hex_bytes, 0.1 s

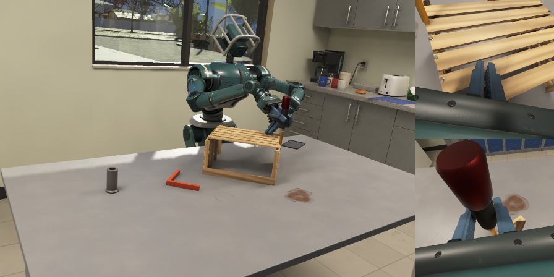R 350 318 1493, 67 49 -56, -65 2 -76, 29. L 317 419 1639, -57 56 -60, -72 1 70, 5. Base. Camera 589, 2 28 96, 100 -8 0

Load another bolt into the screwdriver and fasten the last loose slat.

83A8067DD800800800FFC800800800800800800EE0800800800
